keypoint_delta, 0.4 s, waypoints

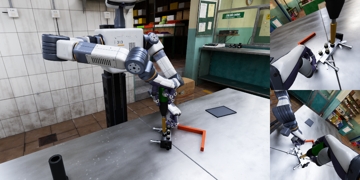R 109 279 606, 7 100 7, 93 -9 36, 29, tips 16 26 124, 24 69 125, 6 70 125, -10 43 56, -22 41 51. L 162 464 699, -17 96 -22, -76 2 65, 0, tips 18 -44 101, 20 -51 104, 7 -45 62, -10 -43 56, -22 -41 51. Camera 474, -1 35 94, 100 2 0

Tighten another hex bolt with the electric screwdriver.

R516498495502498508474504498t502523492i499488497m500489496r500500500l501499500 L501517500495500508501501502t501498502i500504501m500500501r500500500l500500500
